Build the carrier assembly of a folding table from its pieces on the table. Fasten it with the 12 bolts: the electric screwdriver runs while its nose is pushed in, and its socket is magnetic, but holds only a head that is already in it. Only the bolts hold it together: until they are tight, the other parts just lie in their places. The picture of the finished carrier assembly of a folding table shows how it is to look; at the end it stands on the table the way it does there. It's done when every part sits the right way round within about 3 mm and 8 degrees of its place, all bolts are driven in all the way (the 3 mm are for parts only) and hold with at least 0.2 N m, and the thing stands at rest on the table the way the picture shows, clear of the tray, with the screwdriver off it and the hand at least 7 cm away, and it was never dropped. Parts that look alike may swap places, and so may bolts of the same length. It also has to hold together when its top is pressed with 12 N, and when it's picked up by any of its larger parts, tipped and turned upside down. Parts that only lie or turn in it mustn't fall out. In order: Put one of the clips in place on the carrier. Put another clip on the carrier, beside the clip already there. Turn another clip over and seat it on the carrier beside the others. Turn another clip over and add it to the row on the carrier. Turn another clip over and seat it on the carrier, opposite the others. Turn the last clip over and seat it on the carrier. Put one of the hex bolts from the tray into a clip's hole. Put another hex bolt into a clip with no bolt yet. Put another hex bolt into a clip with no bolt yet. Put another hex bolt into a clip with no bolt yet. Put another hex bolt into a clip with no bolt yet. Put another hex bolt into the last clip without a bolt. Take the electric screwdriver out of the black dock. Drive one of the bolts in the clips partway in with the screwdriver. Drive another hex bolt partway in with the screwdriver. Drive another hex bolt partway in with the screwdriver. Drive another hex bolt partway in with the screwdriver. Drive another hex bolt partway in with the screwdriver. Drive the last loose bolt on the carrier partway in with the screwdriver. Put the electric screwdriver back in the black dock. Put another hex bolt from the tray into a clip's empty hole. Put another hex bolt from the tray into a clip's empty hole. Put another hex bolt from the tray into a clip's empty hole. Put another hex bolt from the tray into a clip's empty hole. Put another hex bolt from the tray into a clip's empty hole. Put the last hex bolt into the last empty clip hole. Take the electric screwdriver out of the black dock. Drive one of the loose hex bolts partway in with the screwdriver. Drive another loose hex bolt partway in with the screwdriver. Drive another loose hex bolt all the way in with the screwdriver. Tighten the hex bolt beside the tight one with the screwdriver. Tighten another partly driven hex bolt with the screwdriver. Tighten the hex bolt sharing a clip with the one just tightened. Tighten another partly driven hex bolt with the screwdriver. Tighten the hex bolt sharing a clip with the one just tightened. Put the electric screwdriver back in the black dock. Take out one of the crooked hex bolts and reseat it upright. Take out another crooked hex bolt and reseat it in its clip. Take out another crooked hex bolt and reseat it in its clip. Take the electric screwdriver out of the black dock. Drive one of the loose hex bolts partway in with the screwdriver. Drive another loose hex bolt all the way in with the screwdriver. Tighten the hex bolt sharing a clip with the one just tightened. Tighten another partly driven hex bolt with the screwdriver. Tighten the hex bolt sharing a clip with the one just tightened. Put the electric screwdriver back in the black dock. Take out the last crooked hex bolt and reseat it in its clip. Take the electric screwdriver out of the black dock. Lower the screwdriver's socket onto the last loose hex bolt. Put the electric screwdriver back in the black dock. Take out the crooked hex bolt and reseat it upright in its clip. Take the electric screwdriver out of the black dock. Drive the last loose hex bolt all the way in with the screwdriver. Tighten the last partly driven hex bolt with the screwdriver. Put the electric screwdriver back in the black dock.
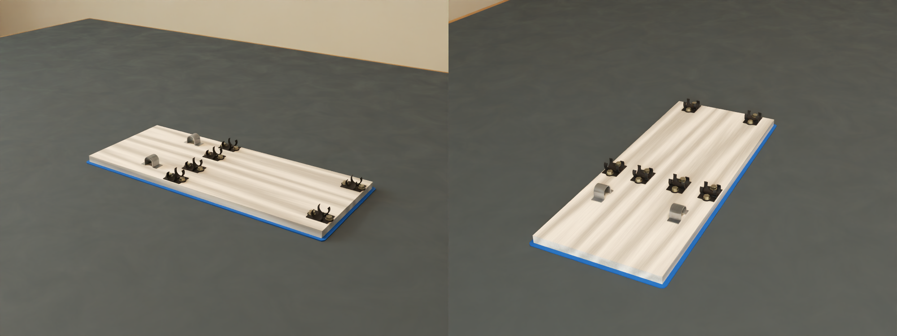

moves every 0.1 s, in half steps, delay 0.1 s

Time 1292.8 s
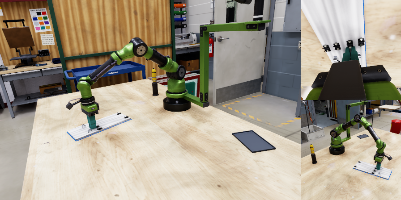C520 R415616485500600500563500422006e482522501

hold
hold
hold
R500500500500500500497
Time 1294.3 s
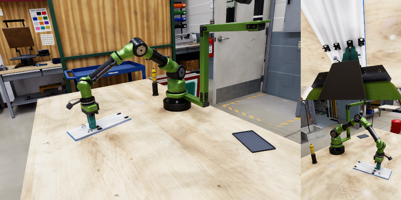C520 R415616485500600500563500422006e482522501

hold
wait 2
R500498500
R500496500502500499500
R500494500503500498500
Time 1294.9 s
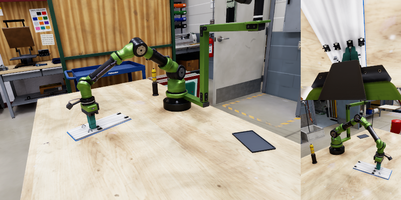C520 R415616485500600500563500422006e482522501

R500496500
R500494500502500496500
R500494500502500496500
R500494500
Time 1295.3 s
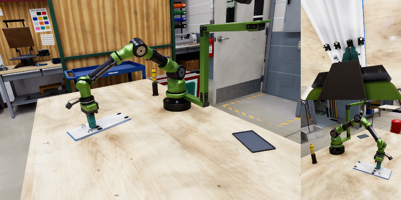C520 R415614485503600502563500422006e481523501

R500496500502500499500
hold
R500498500502500499500
hold
